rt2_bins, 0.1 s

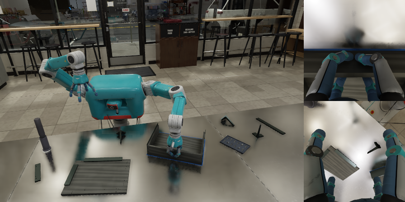R 423 -120 329, 0 0 -100, 0 100 0, 126, tips 0 -73 123, 72 0 123, 0 72 123, -72 0 123. L 626 384 39, 0 0 -100, 44 -90 1, 9, tips 0 11 122, 12 0 122, 0 -12 122, -12 0 122. Base. Camera 1465 258 793, -89 1 -45, 3 100 -3

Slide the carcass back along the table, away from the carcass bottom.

0 128 128 128 128 128 128 0 128 128 128 128 128 128 128 128 128 128 128 128 125 130 127 129 128 129 255 128 128 128 128 128 128 128 128 128 128 128 128 128 128 128
